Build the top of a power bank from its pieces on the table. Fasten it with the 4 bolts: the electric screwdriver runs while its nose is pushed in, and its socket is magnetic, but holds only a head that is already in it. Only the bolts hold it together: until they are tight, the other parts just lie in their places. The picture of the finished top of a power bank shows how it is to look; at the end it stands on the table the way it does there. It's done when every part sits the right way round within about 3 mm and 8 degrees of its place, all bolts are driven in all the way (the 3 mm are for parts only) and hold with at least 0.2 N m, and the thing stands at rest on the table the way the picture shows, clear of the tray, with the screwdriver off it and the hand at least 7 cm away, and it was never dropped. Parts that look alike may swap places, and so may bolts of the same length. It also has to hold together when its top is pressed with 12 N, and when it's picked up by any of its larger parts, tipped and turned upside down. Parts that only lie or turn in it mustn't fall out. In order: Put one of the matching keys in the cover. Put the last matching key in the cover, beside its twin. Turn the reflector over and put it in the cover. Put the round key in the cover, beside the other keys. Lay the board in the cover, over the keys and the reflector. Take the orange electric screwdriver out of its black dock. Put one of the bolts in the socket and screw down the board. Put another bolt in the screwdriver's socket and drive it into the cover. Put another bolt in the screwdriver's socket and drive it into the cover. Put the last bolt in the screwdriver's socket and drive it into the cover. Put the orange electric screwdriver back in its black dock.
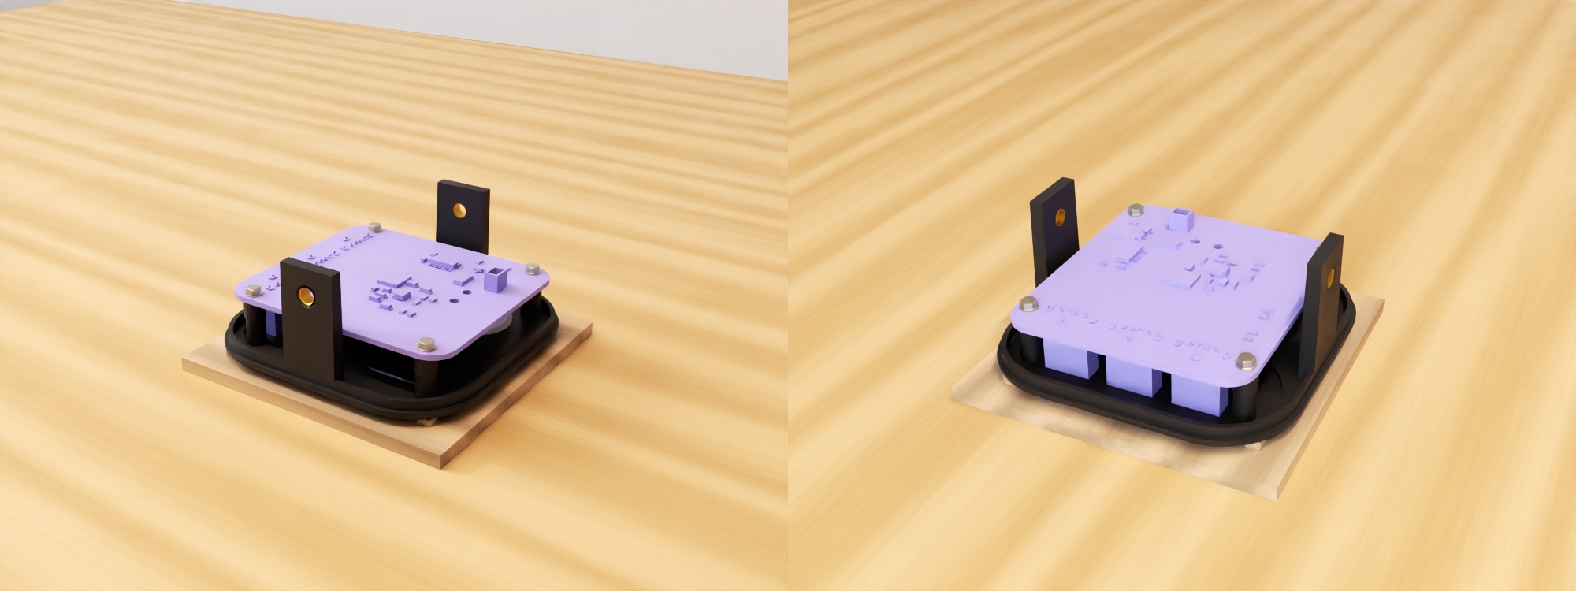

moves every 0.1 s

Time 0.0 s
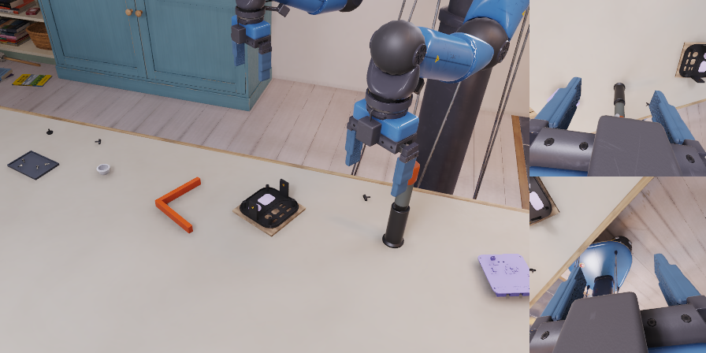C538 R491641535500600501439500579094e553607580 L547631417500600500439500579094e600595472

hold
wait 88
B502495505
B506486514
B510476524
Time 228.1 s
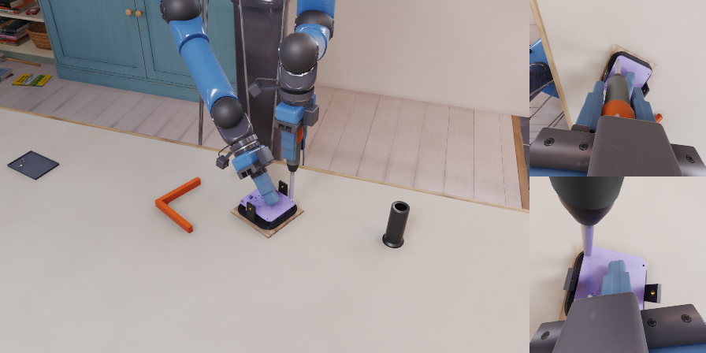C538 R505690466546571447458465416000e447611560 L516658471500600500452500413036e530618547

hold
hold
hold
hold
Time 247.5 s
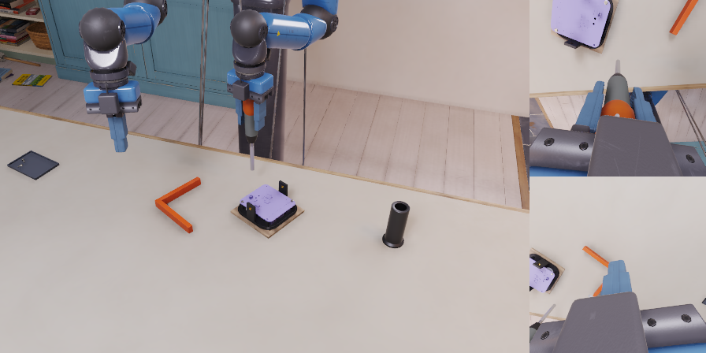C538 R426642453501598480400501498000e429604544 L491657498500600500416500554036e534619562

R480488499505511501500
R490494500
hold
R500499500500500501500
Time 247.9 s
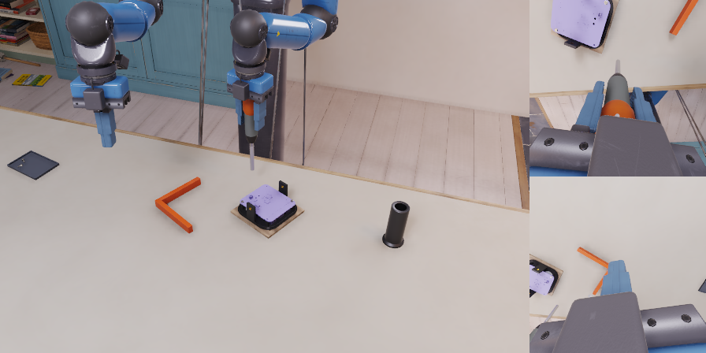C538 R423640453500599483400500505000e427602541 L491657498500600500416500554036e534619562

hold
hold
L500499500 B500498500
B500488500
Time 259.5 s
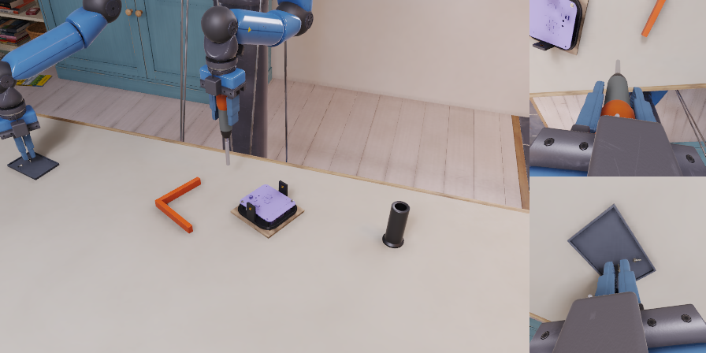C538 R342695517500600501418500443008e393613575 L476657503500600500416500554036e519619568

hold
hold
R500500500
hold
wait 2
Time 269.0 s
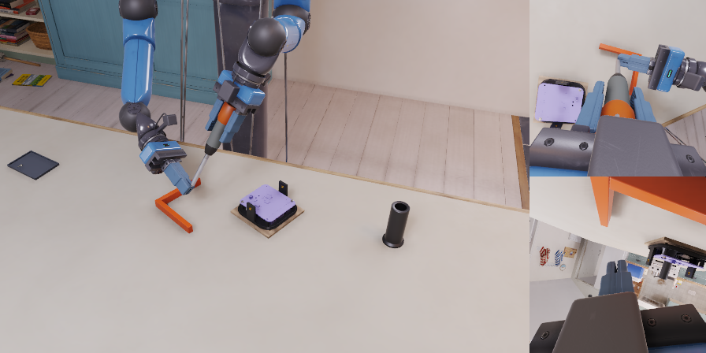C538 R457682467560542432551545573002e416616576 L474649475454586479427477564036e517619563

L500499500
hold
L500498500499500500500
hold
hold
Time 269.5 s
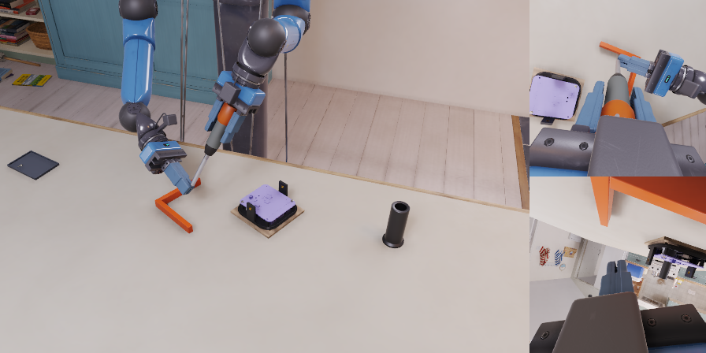C538 R457682467560542432551545573002e416616576 L474649475454586480424474560036e517619563

hold
hold
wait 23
R500500501500500500517
hold
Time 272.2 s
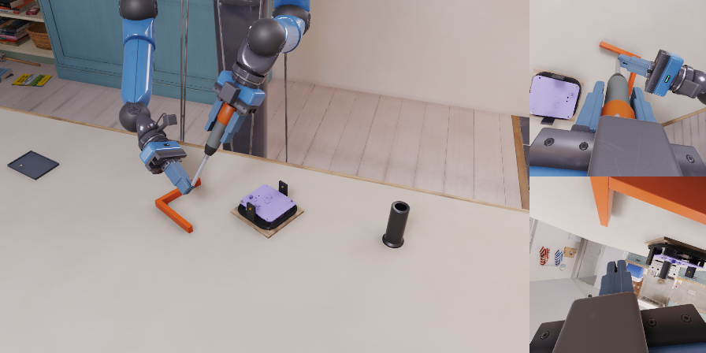C538 R457682467560542432551545573002e416616576 L474649475454587480424474560036e517619563

hold
hold
hold
R498498502 L502496501
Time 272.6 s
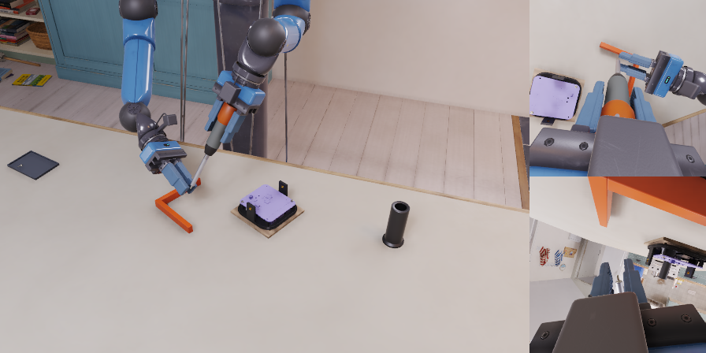C538 R457682468560542432551545573019e416616576 L474649475454586479424474560036e517619563

R497496504500499501500 L504493501
R500494508498496504500 L510490499500502497500
R508493509496492508494 L517489495499505493500
R522495507492485516500 L525491487499510486500
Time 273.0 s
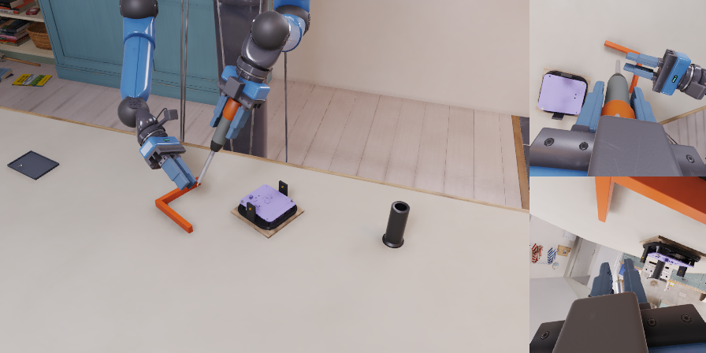C538 R457680471561544434544550575019e416617580 L478646474458588480425478563036e516619560

R535496503488479522493 L532494479499514481500
R541496499485475527504 L538499473501516478500
R542497496484473529500 L540504472503516477500
R539496492483474530496 L534508475505515479500
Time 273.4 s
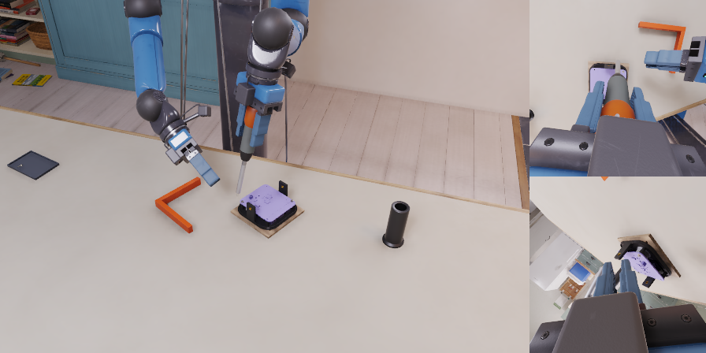C538 R474679470563556446493573568012e420615574 L493646463484598488438499579036e514616544

R535495488481475531500 L526512480506512484500
R531492483480476531500 L516516487505507490500
R528492480481478530504 L508517492504503495500
R523495480483482525497 L502513495504501498500
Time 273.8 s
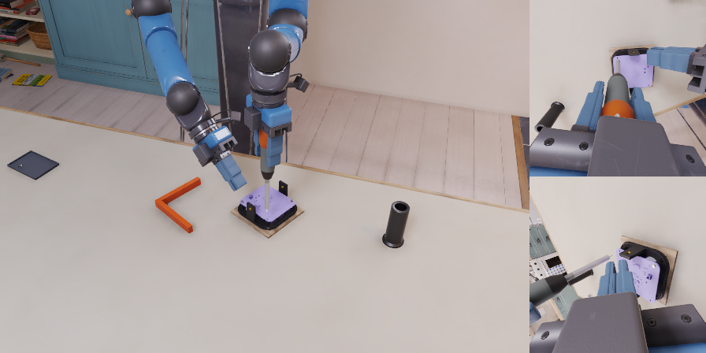C538 R488677463553568449438572533005e429610563 L501653457499600498448502586036e513613535

R517500483487486519500 L500508497
R509508490493492512500 L500504499501500500500
R503513496497497505504
R500512500499499501490 L499498501
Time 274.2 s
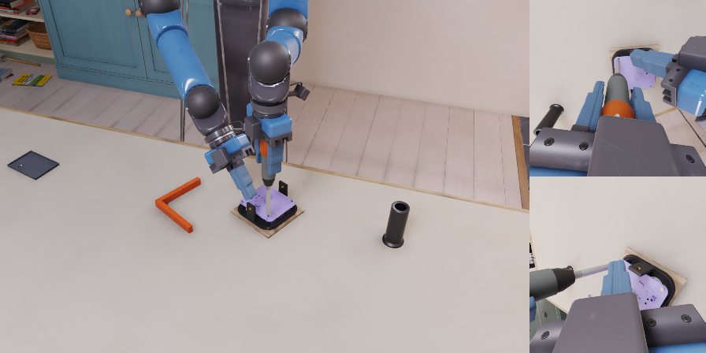C538 R493680458546572447422561514000e435605556 L501655456500600500448500586036e513613533

R500509501
hold
hold
hold
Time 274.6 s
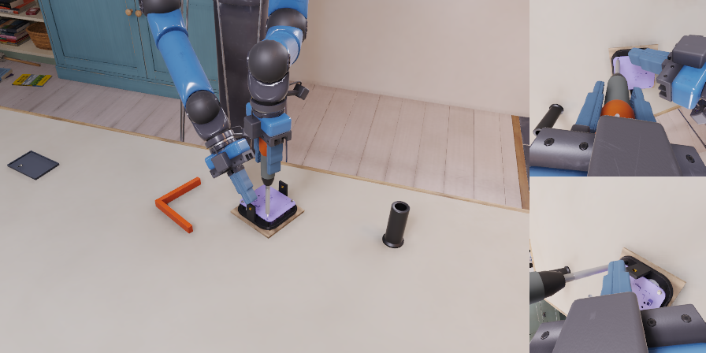C538 R493682458546571447422561514000e435604554 L501655456500600500448500586036e513613533

hold
hold
hold
hold
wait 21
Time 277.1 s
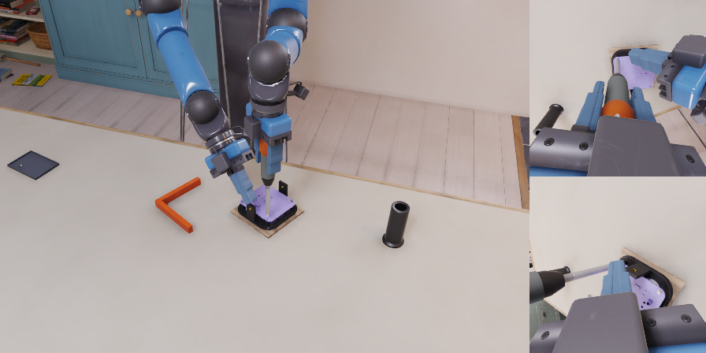C538 R493682458546571448422561514000e435604554 L501655456500600500448500586036e513613533

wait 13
R500500500 L500499500
R500502500 L500502500
R500503499 L500503500
R500504499 L500503500
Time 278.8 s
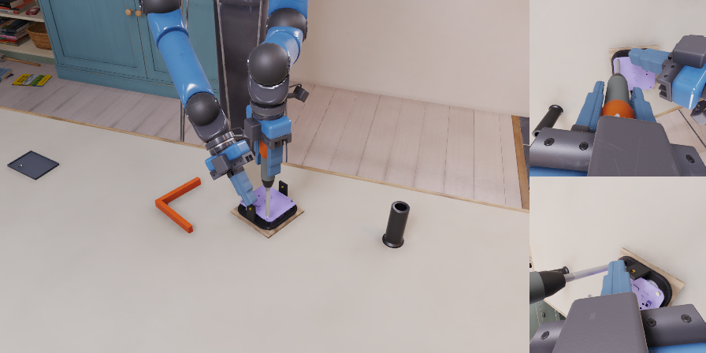C538 R493683458546571448422561514000e436603553 L501657456500600500448500586036e513613533

R500503499 L500503500
R500503500 L500502501
R500503501 L499501501
L499503501
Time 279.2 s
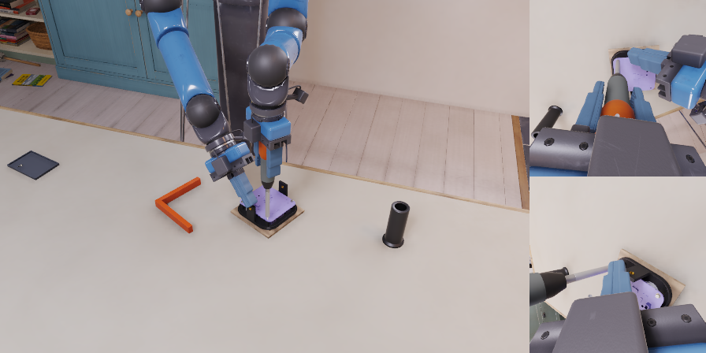C538 R493684457546571447422561514000e437602551 L501657456500600500448500586036e513613534

hold
hold
hold
hold
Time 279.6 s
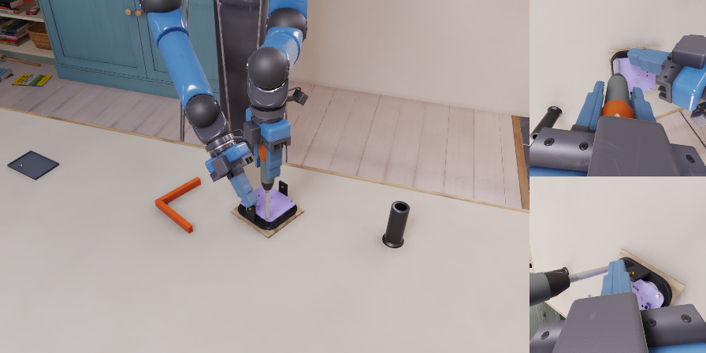C538 R493684457546571447422561514000e436602552 L501658456500600500448500586036e513613534

hold
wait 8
L500502499
L500504499
L500504500
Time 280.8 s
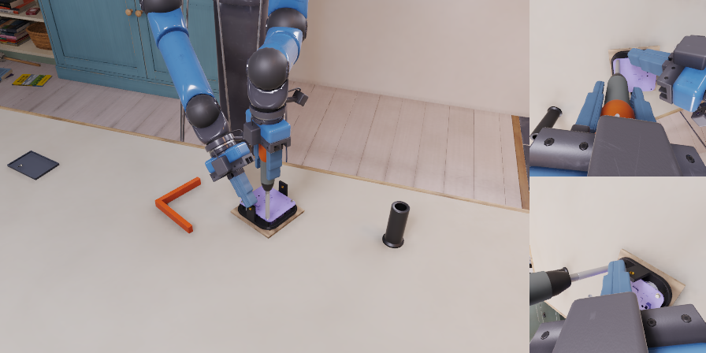C538 R493684457546571447422561514000e437602551 L501659456500600500448500586036e512613533

L500505500
L500505500
L500505500
L500505500
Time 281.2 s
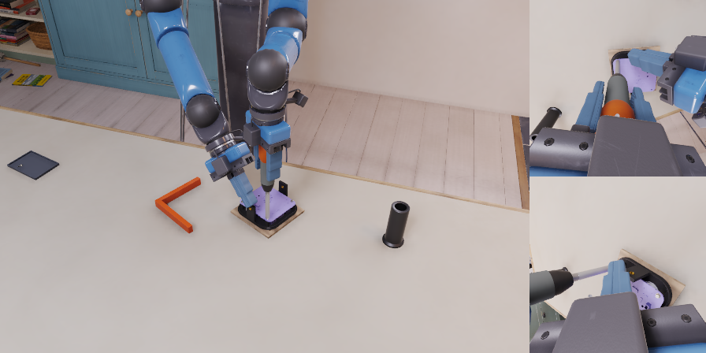C538 R493684457546571447422561513000e437602551 L501659456500600500448500586036e513613534

L500506500
hold
L501506500
L501507500
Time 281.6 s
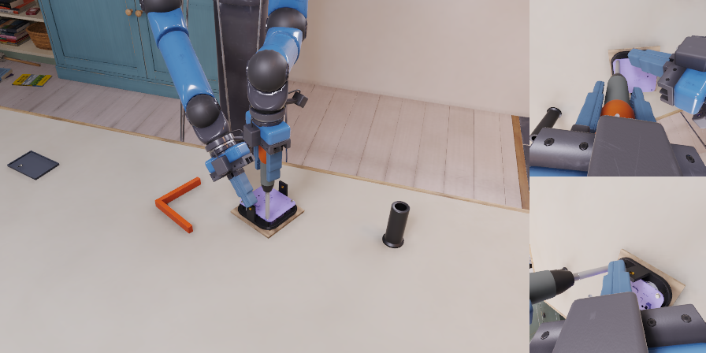C538 R493684457546571447422561513000e437602551 L501660456500600500448500586036e513613533

hold
hold
hold
hold
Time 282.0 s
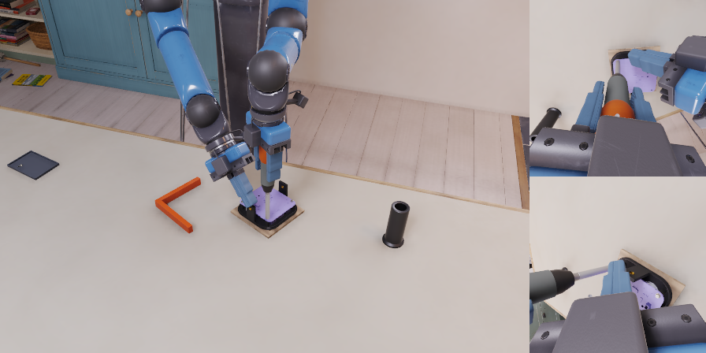C538 R493684457546571447422561513000e437602551 L501660456500600500448500586036e513613533

hold
L500507500
hold
hold
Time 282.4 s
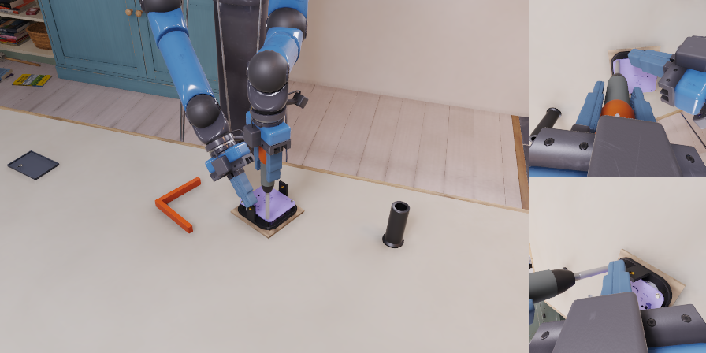C538 R493684457546571447422561513000e437602551 L501660456500600500448500586036e513613533

hold
hold
hold
L500507500
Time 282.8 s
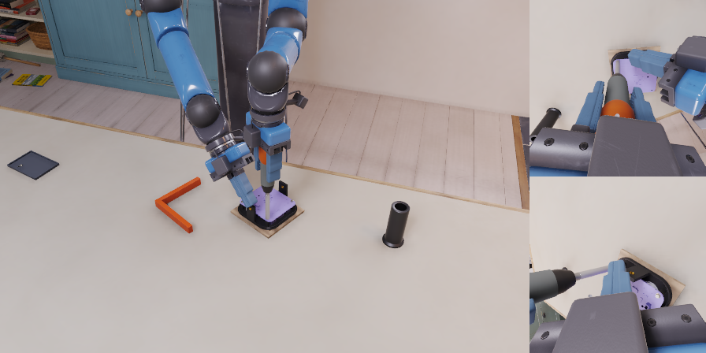C538 R493684457546571447422561513000e437602551 L501660456500600500448500586036e513613533

hold
hold
hold
hold
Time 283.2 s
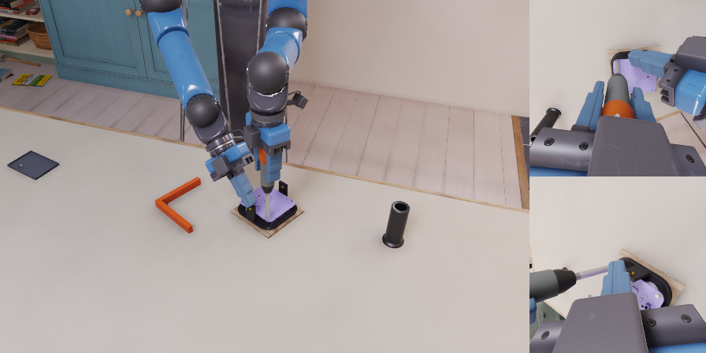C538 R493684457546571447422561513000e437602551 L501660456500600500448500586036e513613533

L500507500
hold
hold
hold
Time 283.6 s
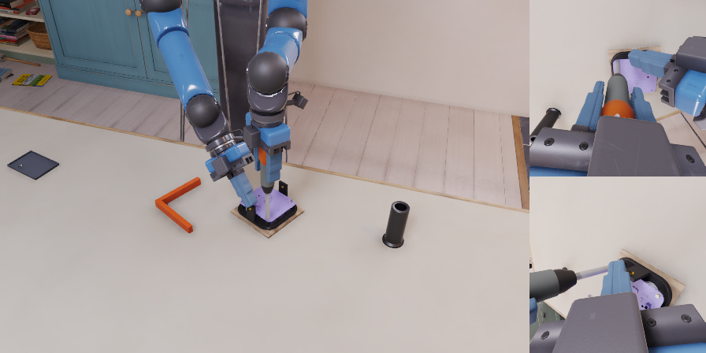C538 R493684457546571447422561513000e437602551 L501660456500600500448500585036e512613533

hold
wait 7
L500506500
L500505500
L500503500
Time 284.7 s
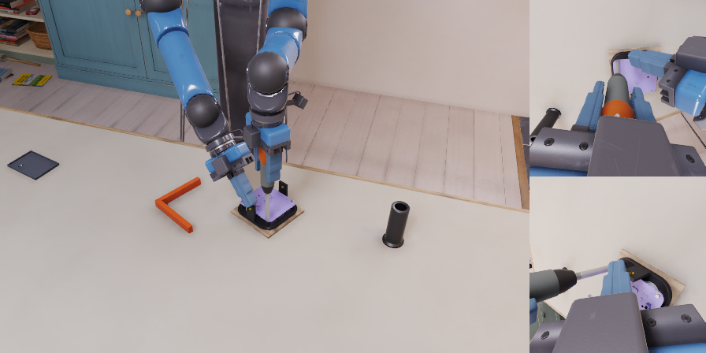C538 R493684457546571447422561514000e437602551 L501660456500600500448500586036e512613534

L500500500
L500494501499500500500
L501488503498500500500
R500500501 L501480504497500501500
